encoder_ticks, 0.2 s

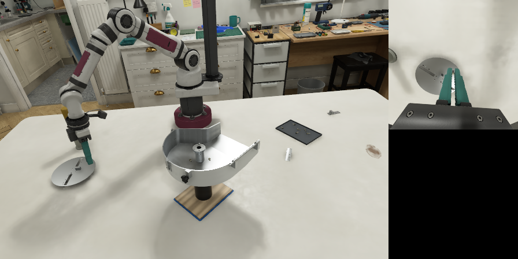R joints 51 46 89 -11 46 -8, 304 -369 58, 6 -7 -100, 81 58 1, 6. Camera 993 50 613, -83 -4 -56, 1 100 -9
2624,2570,3063,1917,2571,1952,6

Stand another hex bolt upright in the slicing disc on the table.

2652,2613,2985,1908,2543,1960,0
